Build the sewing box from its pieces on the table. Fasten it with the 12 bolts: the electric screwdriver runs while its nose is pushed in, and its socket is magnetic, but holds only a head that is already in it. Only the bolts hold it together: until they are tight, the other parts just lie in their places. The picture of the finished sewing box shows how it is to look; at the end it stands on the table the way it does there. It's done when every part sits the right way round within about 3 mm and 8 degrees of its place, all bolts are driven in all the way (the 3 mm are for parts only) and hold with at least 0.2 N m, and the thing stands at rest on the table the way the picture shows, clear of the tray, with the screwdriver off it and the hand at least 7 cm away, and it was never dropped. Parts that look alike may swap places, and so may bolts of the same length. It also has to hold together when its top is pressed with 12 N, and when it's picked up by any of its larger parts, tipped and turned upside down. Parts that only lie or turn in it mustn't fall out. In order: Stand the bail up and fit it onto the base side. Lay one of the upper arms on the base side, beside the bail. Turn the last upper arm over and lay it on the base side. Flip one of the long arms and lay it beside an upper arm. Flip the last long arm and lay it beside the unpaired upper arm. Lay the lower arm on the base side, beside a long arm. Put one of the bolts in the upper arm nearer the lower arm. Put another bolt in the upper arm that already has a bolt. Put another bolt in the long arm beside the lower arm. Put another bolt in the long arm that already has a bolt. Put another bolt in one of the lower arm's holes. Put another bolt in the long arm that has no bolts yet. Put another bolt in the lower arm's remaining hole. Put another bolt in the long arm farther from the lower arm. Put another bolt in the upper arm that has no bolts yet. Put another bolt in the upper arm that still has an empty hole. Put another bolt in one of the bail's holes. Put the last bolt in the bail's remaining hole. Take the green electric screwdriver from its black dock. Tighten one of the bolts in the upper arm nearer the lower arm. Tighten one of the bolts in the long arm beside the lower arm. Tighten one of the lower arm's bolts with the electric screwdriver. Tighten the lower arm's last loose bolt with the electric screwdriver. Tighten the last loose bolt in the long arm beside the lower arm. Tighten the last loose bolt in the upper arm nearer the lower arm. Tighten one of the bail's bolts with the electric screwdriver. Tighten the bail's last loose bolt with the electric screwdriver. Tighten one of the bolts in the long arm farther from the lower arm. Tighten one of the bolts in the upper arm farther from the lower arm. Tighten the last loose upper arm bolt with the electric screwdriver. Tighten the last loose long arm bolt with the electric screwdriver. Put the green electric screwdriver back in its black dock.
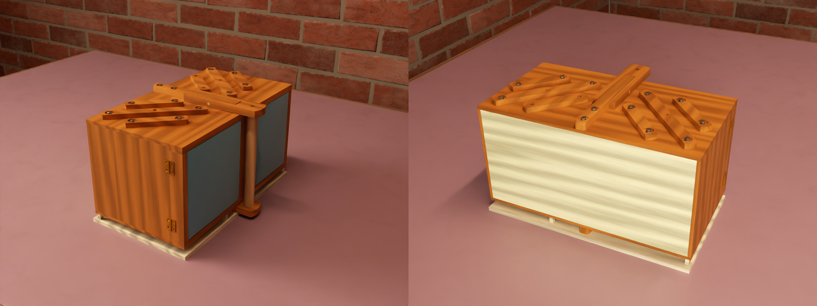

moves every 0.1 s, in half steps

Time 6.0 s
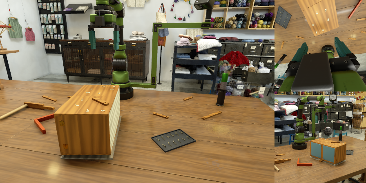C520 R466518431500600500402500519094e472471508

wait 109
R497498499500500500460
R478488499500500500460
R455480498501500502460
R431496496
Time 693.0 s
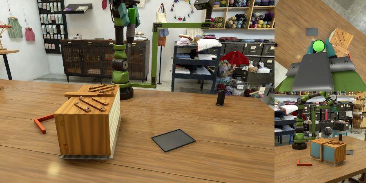C520 R496494409527584454419494442036e474471510

R395498515498554492500
R409514530496556493500e550502554
R429534541495554491500
R457560541498546492500
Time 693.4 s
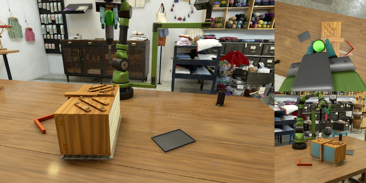C520 R474497415509581442401499484036e484471521

R483576535500534496500
R501576522502518499500
R510564510503506501500
R514548504504500502500
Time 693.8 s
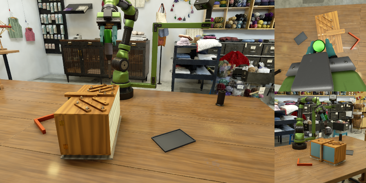C520 R472511420501581442400501500036e491473528

R512532500502498503500
R506514499501498502500
hold
R503498501
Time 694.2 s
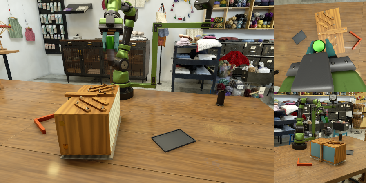C520 R474517420500582443400500499036e491474528

hold
hold
hold
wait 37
R500504500
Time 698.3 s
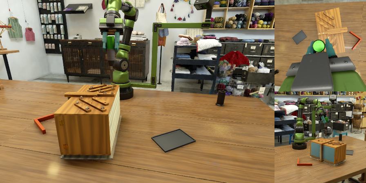C520 R474517420500582443400500499036e491474528

R503514501e506502499
R503520501
R500516500
R500510500
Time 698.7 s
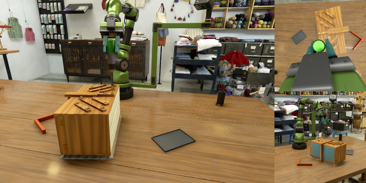C520 R475521420500582443400500499036e492474528

R500508500
R498506501
hold
R499502503
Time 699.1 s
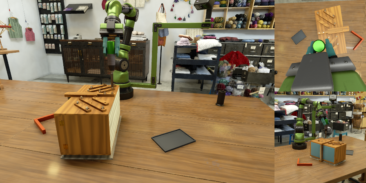C520 R474522420501582442400500499036e492474528

hold
R498504501
R498506501
R498506501
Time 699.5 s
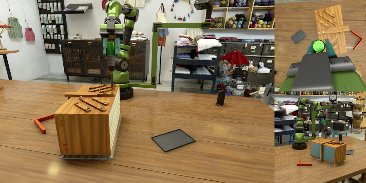C520 R474523420501582443400500499036e492474528

R500508500
R500510500
R500510500
hold
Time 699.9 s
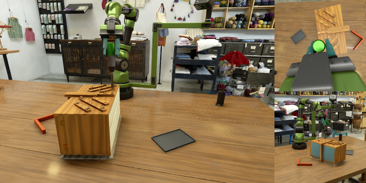C520 R474524420501582443400500499036e492474529

hold
hold
hold
hold
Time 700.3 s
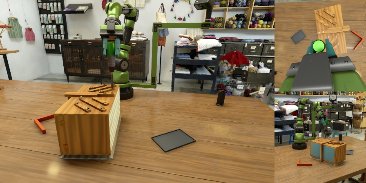C520 R474524420501582443400500499036e492474529

hold
hold
hold
hold
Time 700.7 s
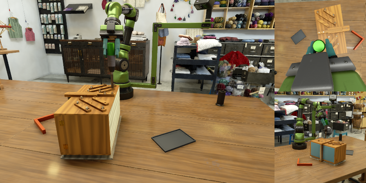C520 R474524420501582443400500499036e492474529

R500508500
hold
hold
hold
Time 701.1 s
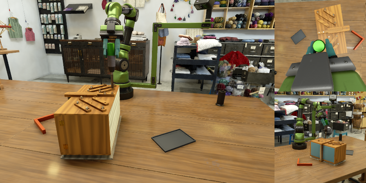C520 R474524420501582442400500499036e492474529

R500508500
hold
hold
R500508500
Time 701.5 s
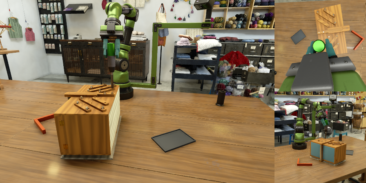C520 R474524420501582442400500499036e492474529

hold
hold
R500508500
hold
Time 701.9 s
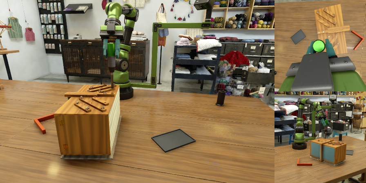C520 R474524420501582442400500499036e492474529

hold
hold
hold
hold
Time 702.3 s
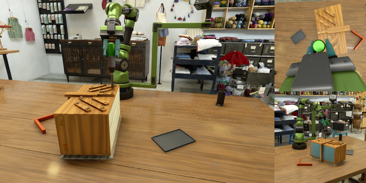C520 R474524420501582442400500499036e492474529

hold
hold
R500508500
R500510500
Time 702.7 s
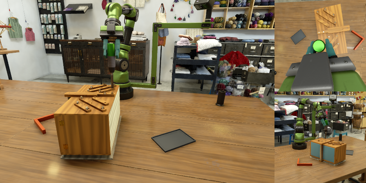C520 R474524420501582442400500499036e492474529

R500512500
hold
hold
hold
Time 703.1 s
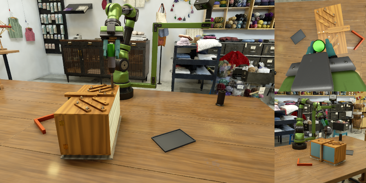C520 R474525420500582442400500499036e492474529

hold
hold
hold
hold
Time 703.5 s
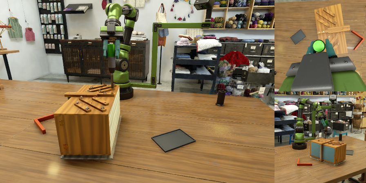C520 R474525420500582442400500499036e492474529

hold
hold
hold
hold
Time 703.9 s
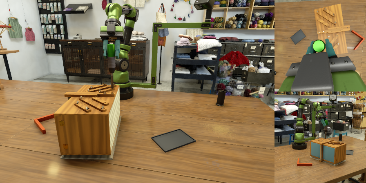C520 R474525420500582442400500499036e492474529

hold
hold
hold
R500510500
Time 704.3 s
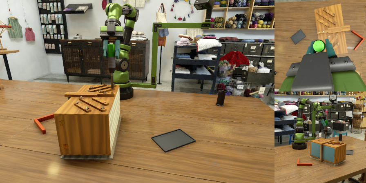C520 R474525420500582442400500499036e492474529

hold
hold
hold
hold
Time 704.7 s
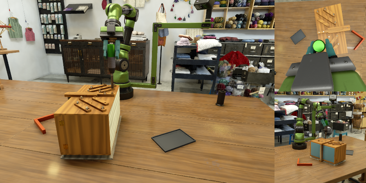C520 R474525420500582442400500499036e492474529

hold
hold
hold
hold
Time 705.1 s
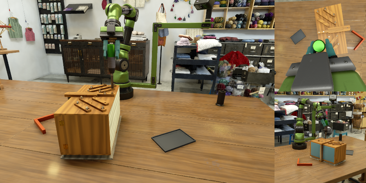C520 R474525420501582442400500499036e492474529

hold
hold
hold
hold
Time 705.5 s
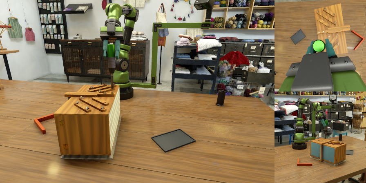C520 R474525420500582442400500499036e492474529

hold
hold
hold
hold
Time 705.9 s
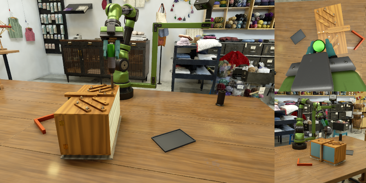C520 R474525420500582442400500499036e492474529

hold
hold
hold
hold
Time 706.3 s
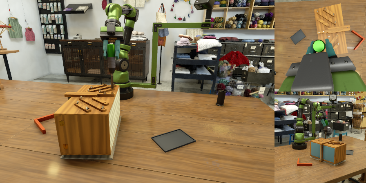C520 R474525420500582442400500499036e492474529

hold
hold
hold
hold
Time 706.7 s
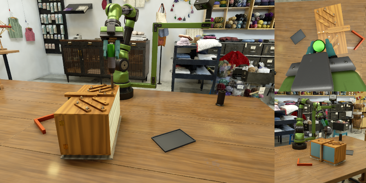C520 R474525420500582442400500499036e492474529

hold
hold
hold
hold
hold
